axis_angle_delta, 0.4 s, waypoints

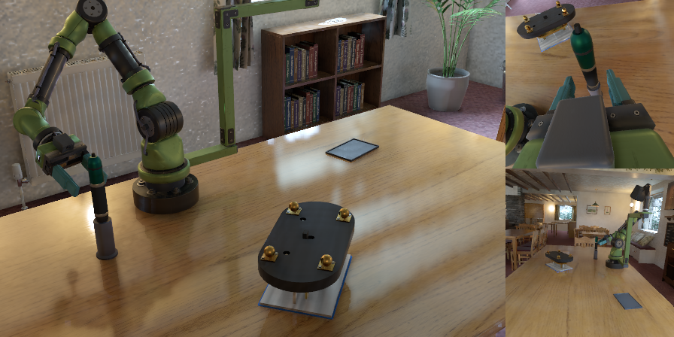R 124 -241 167, 86 23 -45, 26 -97 0, 62. Camera 1268 -612 718, -74 52 -42, 58 81 -2

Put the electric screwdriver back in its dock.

position: -0.3 -0.1 0.1; rotation: 0.07 -0.96 0.25 0.3
